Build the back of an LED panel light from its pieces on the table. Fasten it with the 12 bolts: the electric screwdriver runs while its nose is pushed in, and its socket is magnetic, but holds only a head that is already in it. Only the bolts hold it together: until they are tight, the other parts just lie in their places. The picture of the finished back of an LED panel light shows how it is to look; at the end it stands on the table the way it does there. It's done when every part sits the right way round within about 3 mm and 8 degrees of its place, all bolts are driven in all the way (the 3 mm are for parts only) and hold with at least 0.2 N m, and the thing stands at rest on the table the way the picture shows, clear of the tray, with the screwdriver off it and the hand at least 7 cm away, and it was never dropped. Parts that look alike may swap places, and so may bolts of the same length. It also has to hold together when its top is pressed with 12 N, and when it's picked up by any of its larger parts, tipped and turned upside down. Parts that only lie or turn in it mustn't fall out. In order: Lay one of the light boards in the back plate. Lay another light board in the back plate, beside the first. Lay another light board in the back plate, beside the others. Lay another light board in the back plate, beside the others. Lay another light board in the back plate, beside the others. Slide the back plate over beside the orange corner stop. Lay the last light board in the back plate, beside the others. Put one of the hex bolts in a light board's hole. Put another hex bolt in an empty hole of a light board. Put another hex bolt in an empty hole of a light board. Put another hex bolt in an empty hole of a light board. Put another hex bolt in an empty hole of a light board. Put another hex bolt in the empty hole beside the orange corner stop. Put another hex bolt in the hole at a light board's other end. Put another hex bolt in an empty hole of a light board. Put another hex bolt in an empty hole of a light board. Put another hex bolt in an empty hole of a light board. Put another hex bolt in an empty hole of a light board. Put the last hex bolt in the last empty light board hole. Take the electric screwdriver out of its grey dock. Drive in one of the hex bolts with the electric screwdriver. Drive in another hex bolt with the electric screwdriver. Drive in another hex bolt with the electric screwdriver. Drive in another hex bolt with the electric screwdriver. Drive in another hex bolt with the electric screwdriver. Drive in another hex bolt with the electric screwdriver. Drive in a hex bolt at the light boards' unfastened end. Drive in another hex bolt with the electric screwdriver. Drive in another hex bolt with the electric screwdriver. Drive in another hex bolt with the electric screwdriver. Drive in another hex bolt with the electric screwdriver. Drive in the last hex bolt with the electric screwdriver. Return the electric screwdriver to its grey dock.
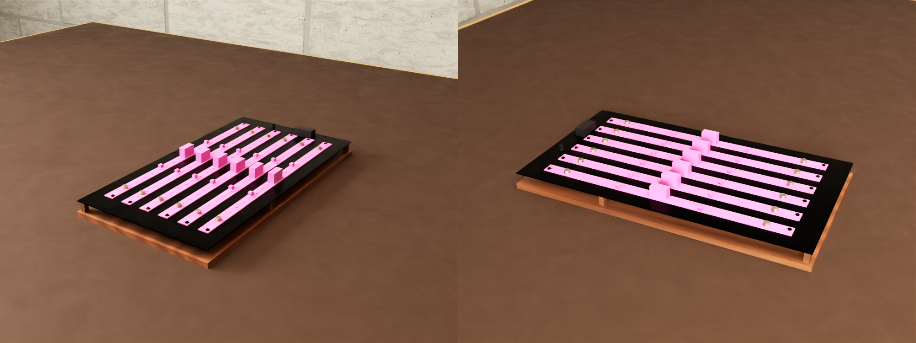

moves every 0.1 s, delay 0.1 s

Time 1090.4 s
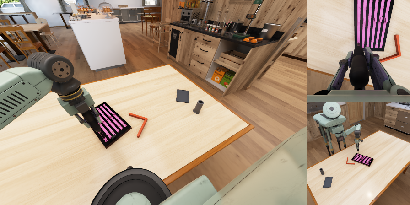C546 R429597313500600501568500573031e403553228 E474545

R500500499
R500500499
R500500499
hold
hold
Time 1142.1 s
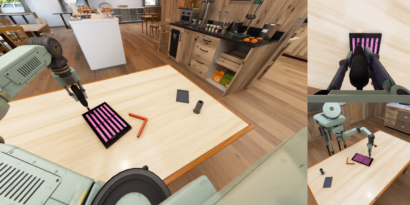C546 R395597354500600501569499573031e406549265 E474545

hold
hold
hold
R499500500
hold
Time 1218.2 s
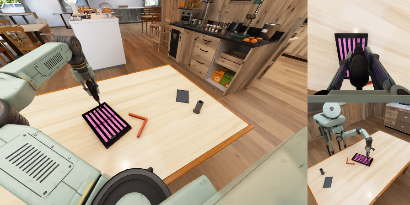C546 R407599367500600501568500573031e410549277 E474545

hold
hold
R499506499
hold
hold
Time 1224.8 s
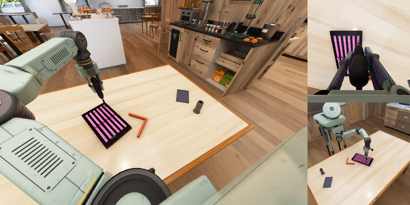C546 R413596370500600500569500573031e413547281 E474545

R495500504
R495500504
R496500503
R497499502
hold
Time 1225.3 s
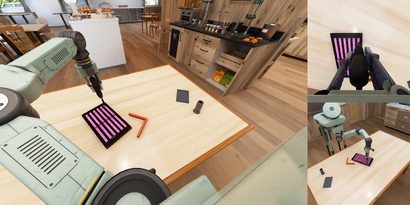C546 R411596372501600500569500573031e413548283 E474545

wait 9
R500499500
R500500500
R500501500
hold
R500500500
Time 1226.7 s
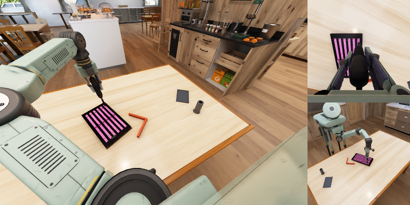C546 R411597372500600500569500573031e413548283 E474545

R500501500
hold
hold
hold
hold
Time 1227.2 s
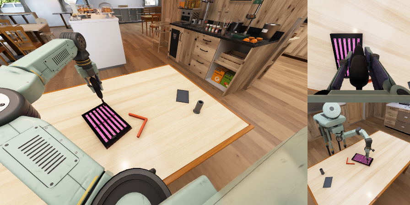C546 R411597372501600500569500573031e413548283 E474545

hold
hold
hold
hold
hold
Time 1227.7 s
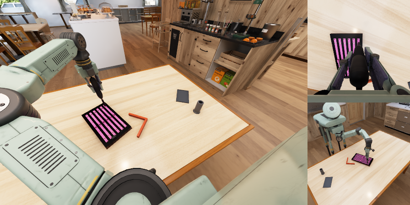C546 R411597372501600500569500573031e413548283 E474545

R500499499
hold
hold
R500499499
hold
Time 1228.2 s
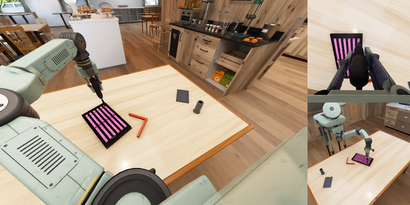C546 R411597372500600500569500573031e413548282 E474545

hold
R500498499
hold
hold
R501499499
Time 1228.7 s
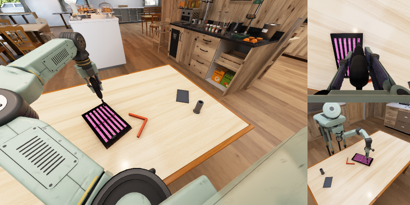C546 R411597371500600500569500573031e413548282 E474545

hold
hold
R500500499
hold
R500500500
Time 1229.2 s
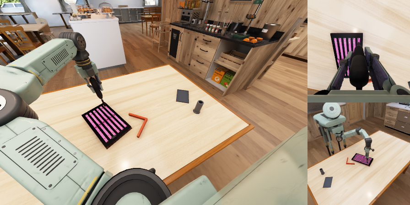C546 R411597371500600500569499573031e413548281 E474545

R500500501
hold
hold
hold
hold
hold
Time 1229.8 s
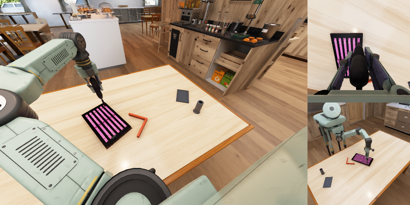C546 R411597371500600500569499573031e413548282 E474545

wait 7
R500500501
hold
R500499500
hold
R500499498
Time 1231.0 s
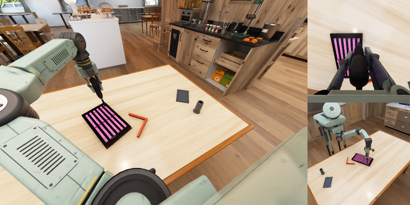C546 R411597371500600500569500573031e413548282 E474545

hold
hold
R501499500
hold
R501499501
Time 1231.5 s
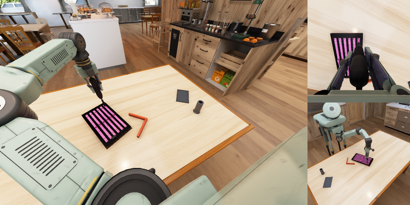C546 R411597371500600500569500573031e413548282 E474545

R501499501
R500500501
hold
R499499500
hold
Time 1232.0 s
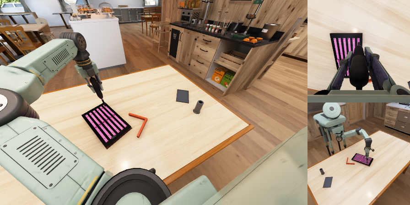C546 R411597371501600500569500573031e413548282 E474545

R500499499
hold
hold
hold
hold
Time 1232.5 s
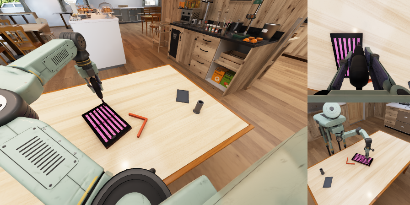C546 R411597371501600500569500573031e413548282 E474545

hold
hold
hold
hold
hold
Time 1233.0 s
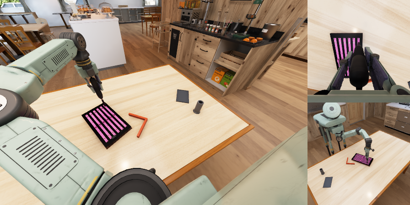C546 R411597371501600500569500573031e413548282 E474545

hold
hold
hold
hold
hold
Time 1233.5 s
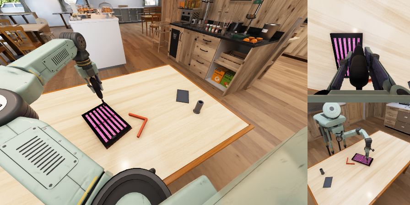C546 R411597371501600500569500573031e413548282 E474545

hold
hold
hold
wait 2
R500500500
hold
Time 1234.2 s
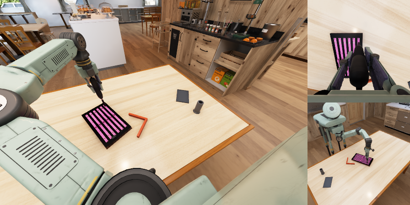C546 R411597371501600500569500573031e413548282 E474545

R499501500
hold
hold
hold
hold
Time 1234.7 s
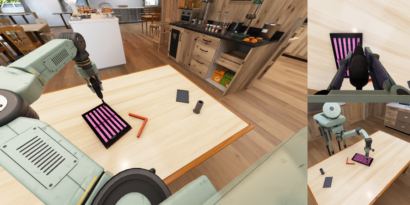C546 R411597371501600500569499573031e413548282 E474545

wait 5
R500500499
R500499499
hold
R499500499
R500503500
R500505500
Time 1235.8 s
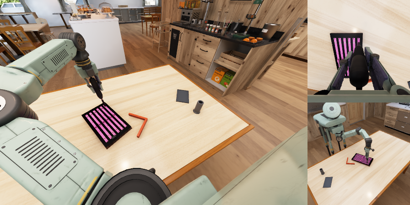C546 R411597371501600501569499573031e413548282 E474545

R501506500
R500505500
R500504500500500501500
hold
hold
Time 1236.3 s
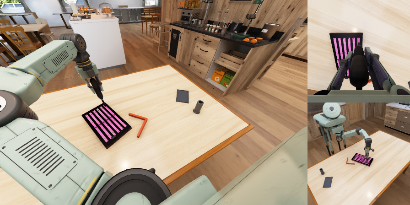C546 R411598371501600501568499573031e412549282 E474545

hold
hold
hold
hold
hold
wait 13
